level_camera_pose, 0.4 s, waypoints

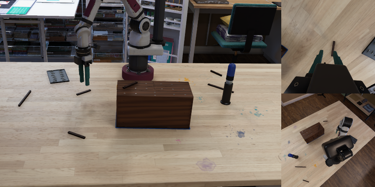R -230 733 1448, 1 100 0, -67 1 74, 34. Camera 808, 2 48 88, 100 -4 0
R442683612501600500433501574034

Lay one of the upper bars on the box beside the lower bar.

R441689617500600500433500574034
